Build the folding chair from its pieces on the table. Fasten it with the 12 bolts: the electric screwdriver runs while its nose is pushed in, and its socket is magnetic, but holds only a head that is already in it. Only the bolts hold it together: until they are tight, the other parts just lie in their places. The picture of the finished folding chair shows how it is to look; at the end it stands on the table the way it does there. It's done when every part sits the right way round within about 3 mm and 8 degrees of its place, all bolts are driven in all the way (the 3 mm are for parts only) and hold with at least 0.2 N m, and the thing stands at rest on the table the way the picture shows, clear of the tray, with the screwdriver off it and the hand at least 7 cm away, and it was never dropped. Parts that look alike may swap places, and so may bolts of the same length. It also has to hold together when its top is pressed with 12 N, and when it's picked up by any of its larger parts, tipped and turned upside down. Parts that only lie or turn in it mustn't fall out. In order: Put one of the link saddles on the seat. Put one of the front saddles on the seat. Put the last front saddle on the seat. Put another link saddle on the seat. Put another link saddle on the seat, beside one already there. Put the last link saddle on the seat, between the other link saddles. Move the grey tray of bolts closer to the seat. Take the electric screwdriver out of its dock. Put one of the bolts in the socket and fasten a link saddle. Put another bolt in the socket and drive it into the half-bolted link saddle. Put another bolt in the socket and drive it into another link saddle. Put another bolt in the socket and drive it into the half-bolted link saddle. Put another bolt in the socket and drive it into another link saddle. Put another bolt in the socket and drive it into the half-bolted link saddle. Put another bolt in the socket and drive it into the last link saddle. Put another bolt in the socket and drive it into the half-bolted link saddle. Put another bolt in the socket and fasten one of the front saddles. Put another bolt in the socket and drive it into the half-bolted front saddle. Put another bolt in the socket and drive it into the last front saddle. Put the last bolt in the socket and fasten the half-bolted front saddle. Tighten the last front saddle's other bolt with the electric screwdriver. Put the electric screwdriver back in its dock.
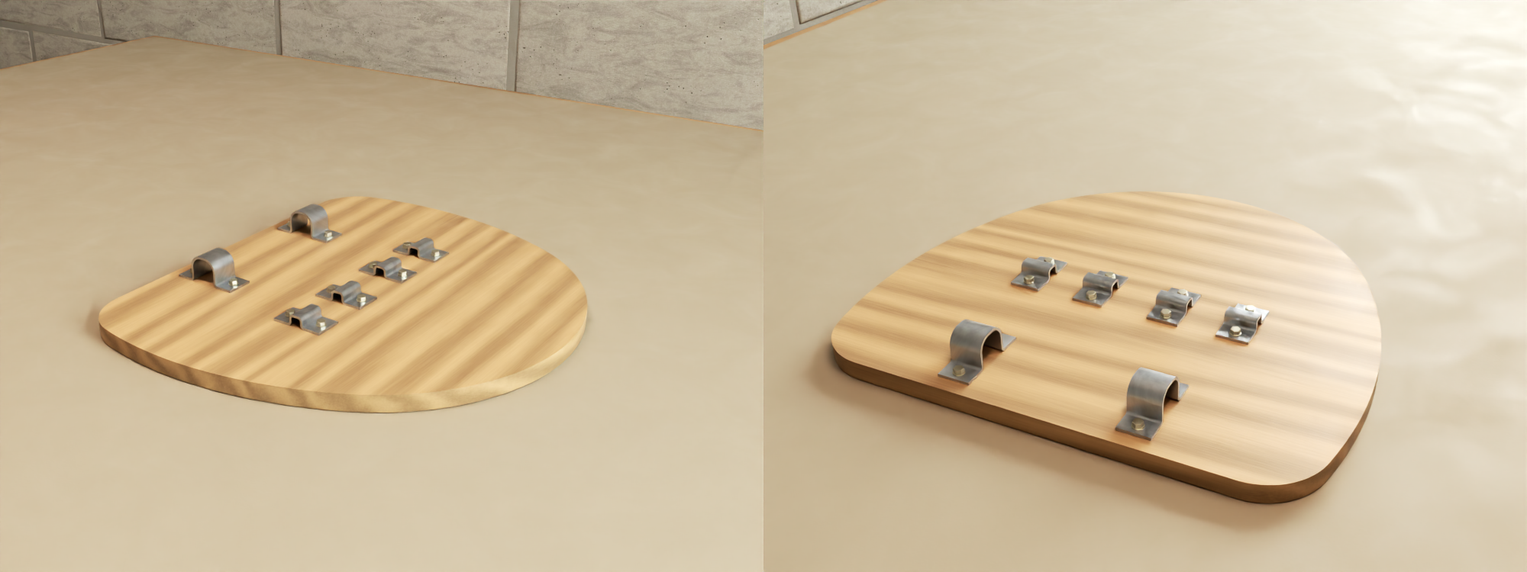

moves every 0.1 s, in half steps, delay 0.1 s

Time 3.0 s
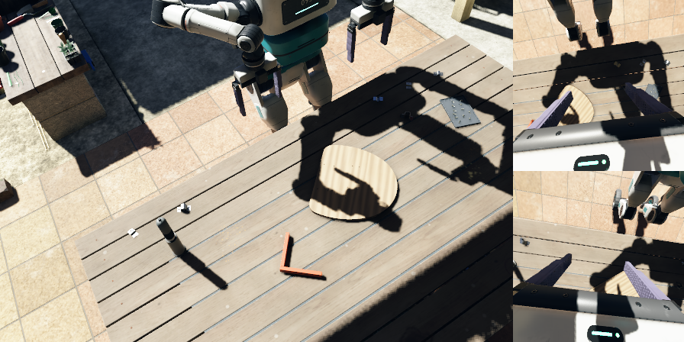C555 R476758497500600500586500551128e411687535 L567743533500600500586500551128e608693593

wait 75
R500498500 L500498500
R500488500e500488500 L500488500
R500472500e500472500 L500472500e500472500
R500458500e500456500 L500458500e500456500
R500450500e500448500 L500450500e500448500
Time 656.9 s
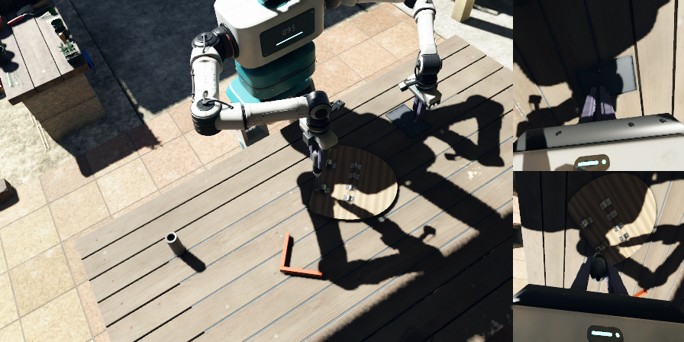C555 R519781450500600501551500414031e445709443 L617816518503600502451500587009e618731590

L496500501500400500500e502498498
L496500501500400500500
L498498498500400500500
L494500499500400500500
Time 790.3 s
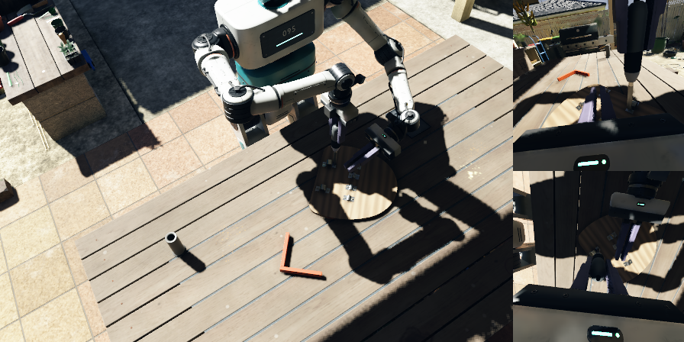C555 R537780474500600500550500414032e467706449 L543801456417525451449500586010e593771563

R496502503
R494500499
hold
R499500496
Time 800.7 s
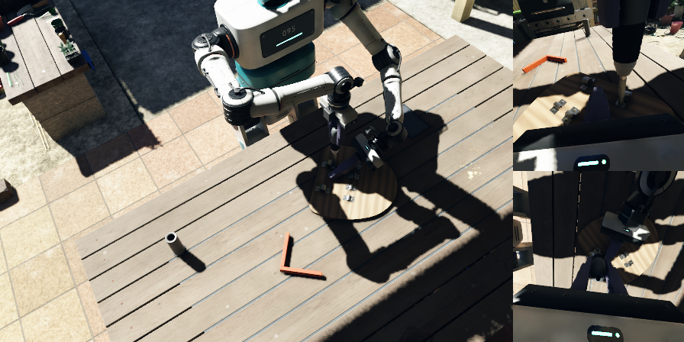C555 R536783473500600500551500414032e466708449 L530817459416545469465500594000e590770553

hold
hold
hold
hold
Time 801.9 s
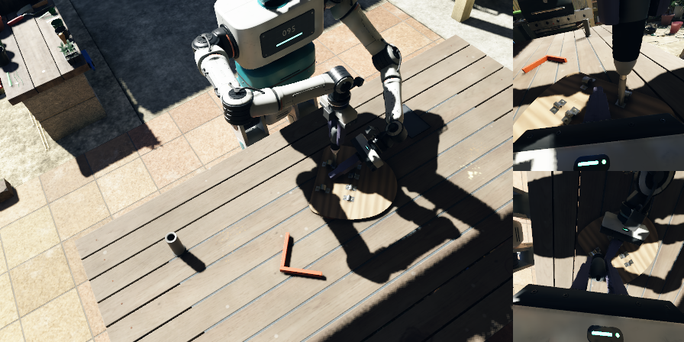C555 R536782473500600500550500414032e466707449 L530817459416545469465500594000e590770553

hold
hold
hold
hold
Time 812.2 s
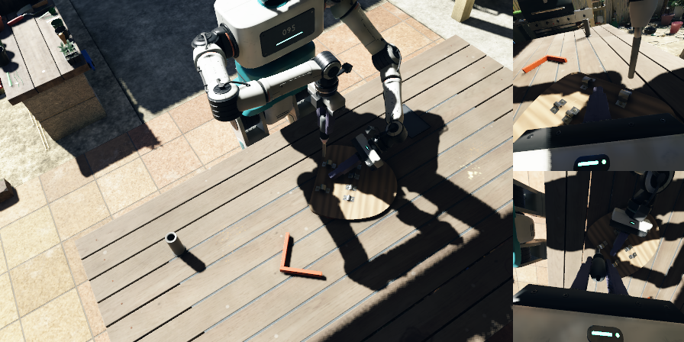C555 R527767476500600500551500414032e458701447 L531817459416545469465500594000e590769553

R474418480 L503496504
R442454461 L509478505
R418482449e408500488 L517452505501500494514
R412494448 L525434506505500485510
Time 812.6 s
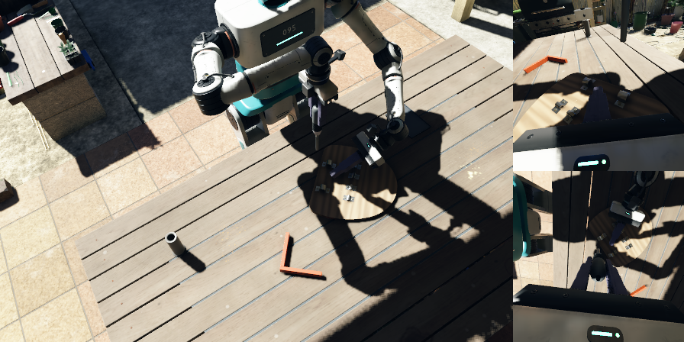C555 R519753470500600500551500414032e450694447 L532814460417546469465500593000e591769554

R412496448 L537428512510500476523
R412498448 L544424517511500472500
R412498448 L542426519511500470521
R411496446e407514516 L540428517511502472500
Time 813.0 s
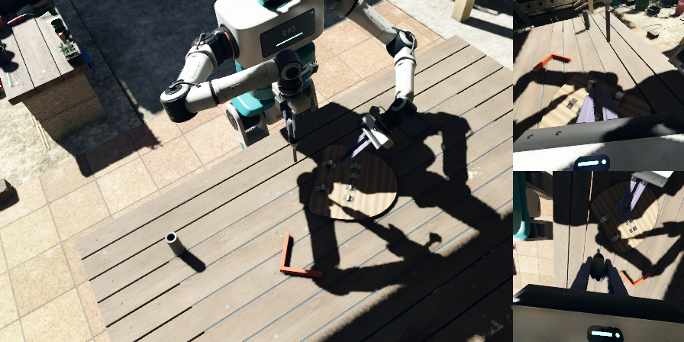C555 R499753459501600500551500414032e428697446 L540798462427562472464500593024e602758555

R411498445 L535436514512502476505e527434483
R411500445 L526452510509500482500
R413502446 L516470507506500489500
R413500446
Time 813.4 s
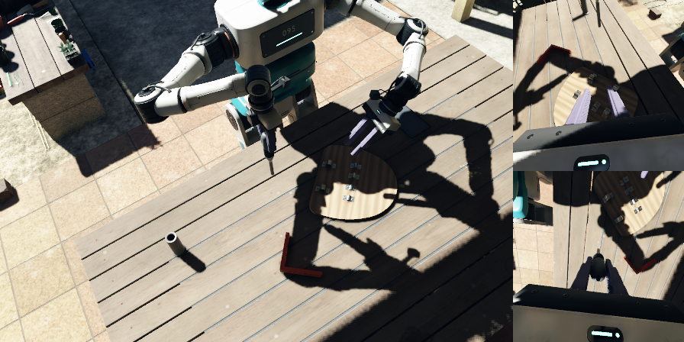C555 R480753447501600501551500414032e408701451 L547786465439576476464500593039e608744553

R413496446 L502498500
R410494449
R408496449
R408500449
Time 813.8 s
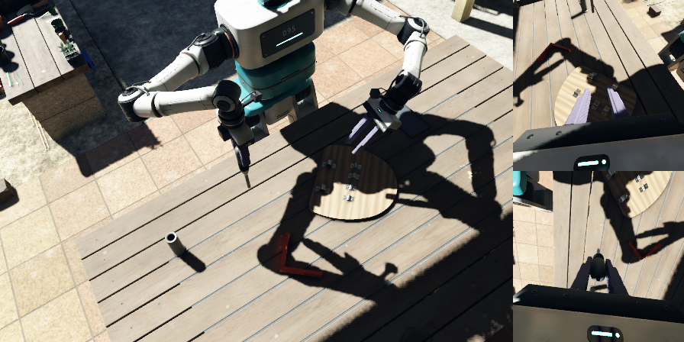C555 R460752436501600501551500414032e394706458 L547785465440576477464499593039e608743552

R410502449
R414500448
R413498446
R413498444
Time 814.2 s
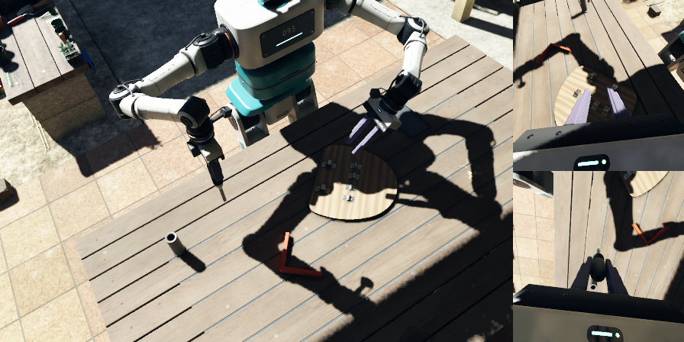C555 R440753425501600501551500414032e384710466 L547785465440576477464499593039e608743552

R413498444
R413498444
R415498444
R419498441e502492500
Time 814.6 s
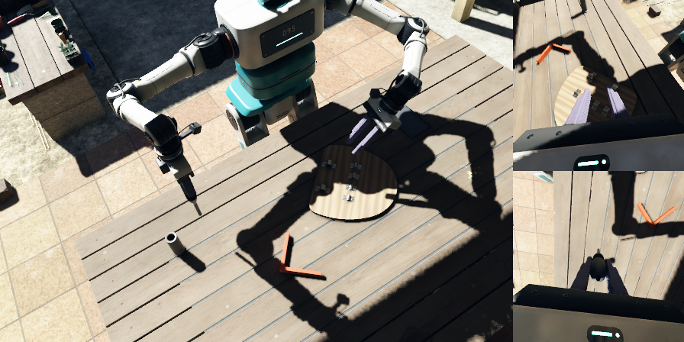C555 R421753413501600501551500414032e380712470 L547785465440576477464499593039e608743552

R421500443
R422506449
R434522461
R461544474
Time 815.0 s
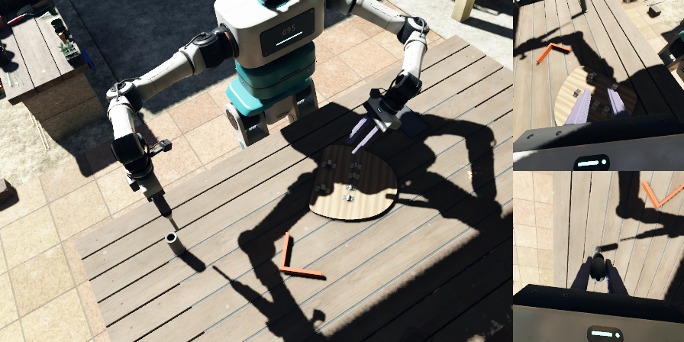C555 R403754402501600501550500414032e381711469 L547785465440576477464499593039e608743552

R483560487
R493566497500500500500
R498562502
R500550502
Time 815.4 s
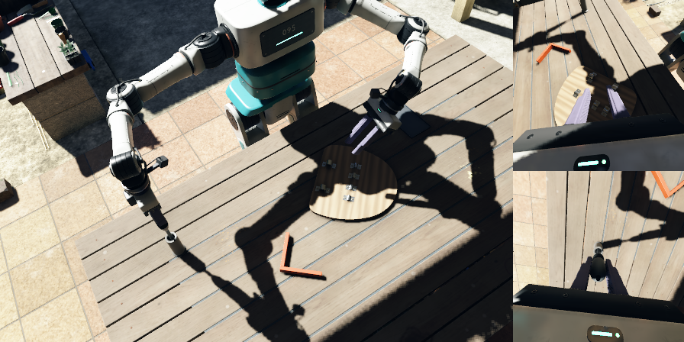C555 R399768399501600501551500414032e380713470 L547785465440576477464499593039e608743552

R502540500
R500538500
R498536500
R498534500
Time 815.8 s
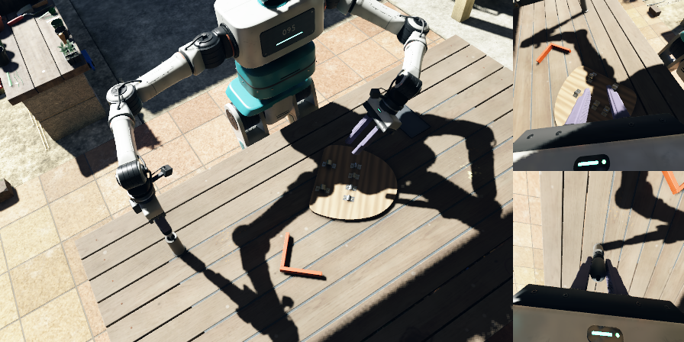C555 R399778399501600501550500414032e379715471 L547785465440576477464499593039e608743552

R500526500
R502510500
hold
hold
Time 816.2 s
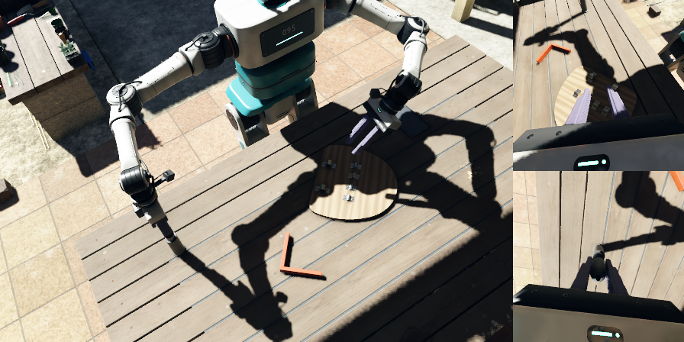C555 R399782399501600501550500414032e379715471 L547785465440576477464499593039e608743552

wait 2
R502500500
R502502500
R502504500
R500502500
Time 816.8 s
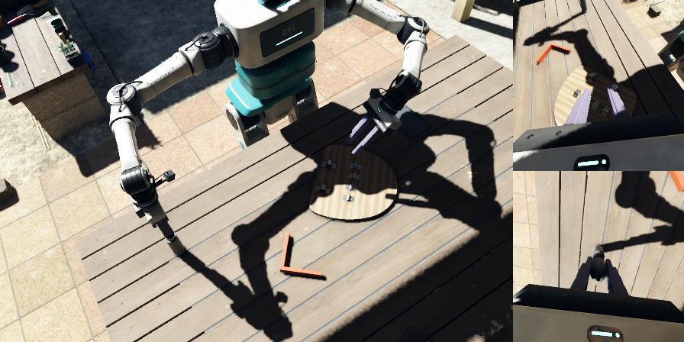C555 R399783399501600501550500414032e379715471 L547785465440576477464499593039e608743552

R500502500
R500504500
hold
R502502500
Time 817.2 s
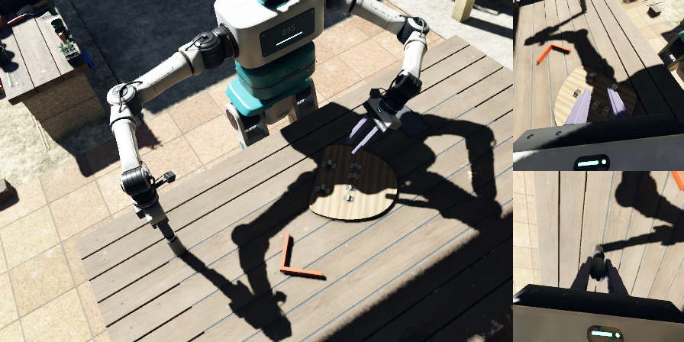C555 R399784399501600501550500414032e379716471 L547785465440576477464499593039e608743552

R502502502
R502504502
R502498500
hold
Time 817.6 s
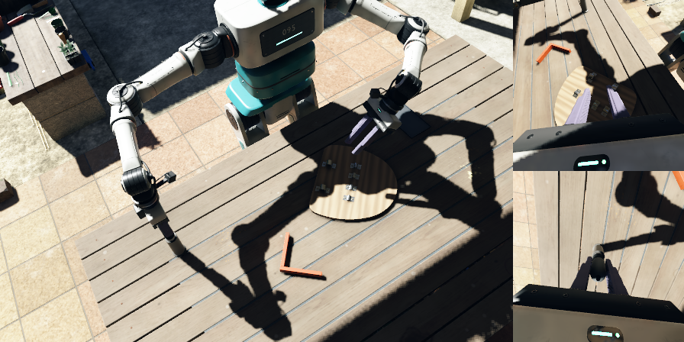C555 R399784399500600500550500414032e379716471 L547785465440576477464499593039e608743552

hold
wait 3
R502500502500500498524
hold
hold
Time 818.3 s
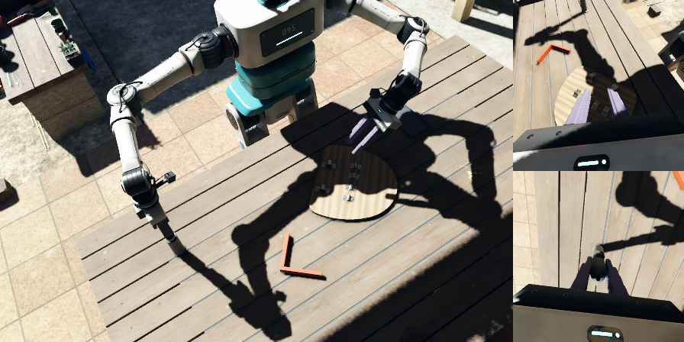C555 R399784399500600501550500414032e379716471 L547785465440576477464499593039e608743552

hold
hold
R498500500500500500500
R498496500
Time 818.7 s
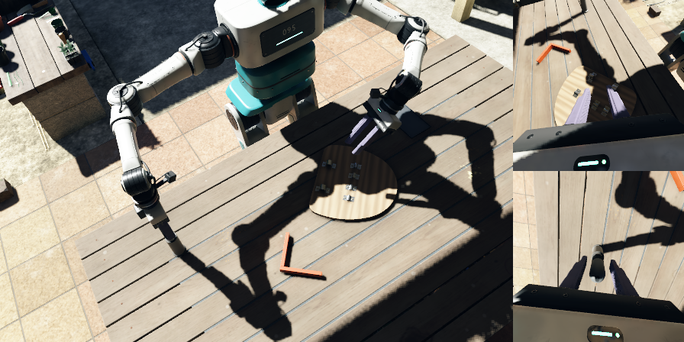C555 R400784399501600501551500414056e379716471 L547785465440576477464499593039e608743552

R498478500
R498454502
R498430502
R500418500
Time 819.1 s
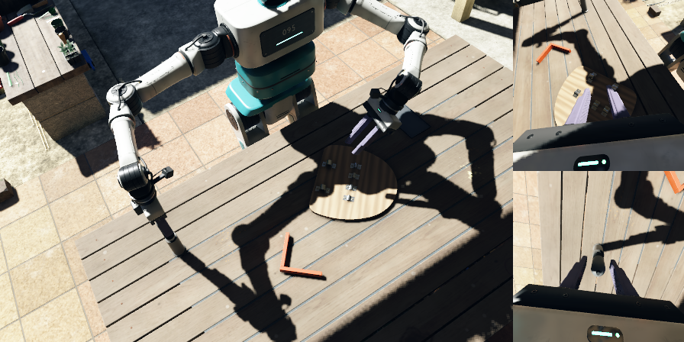C555 R399777399501600500551500414056e379715472 L547785465440576477464499593039e608743552

R500430500
R500452500
R500476500
hold
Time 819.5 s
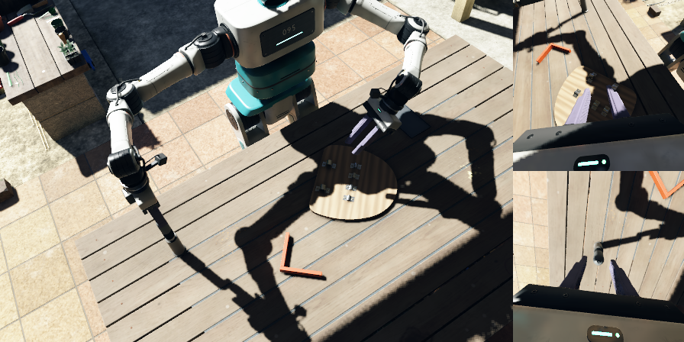C555 R399763399501600500551500414056e380713470 L547785465440576477464499593039e608743552

R500500500
hold
hold
hold
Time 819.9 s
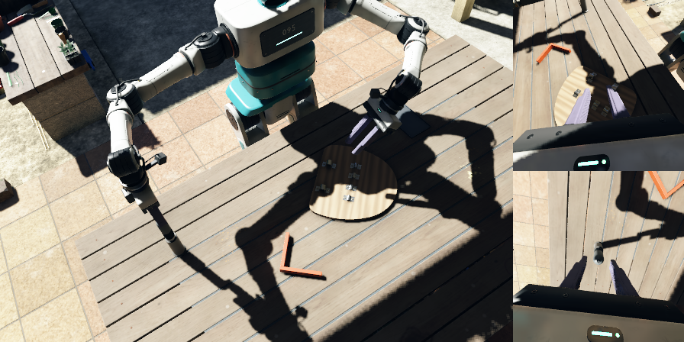C555 R399763399501600500551500414056e380713470 L547785465440576477464499593039e608743552

hold
hold
hold
hold
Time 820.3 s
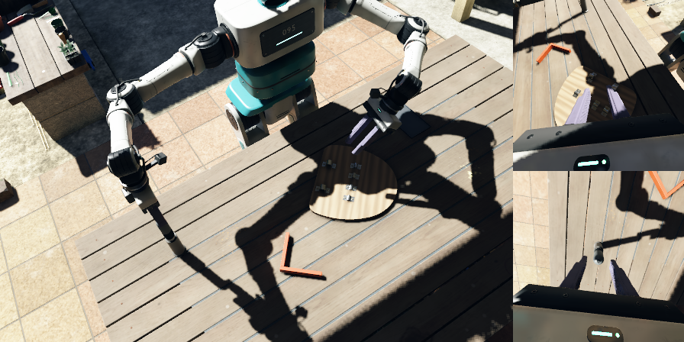C555 R399763399501600501551500414056e380713470 L547785465440576477464499593039e608743552

done
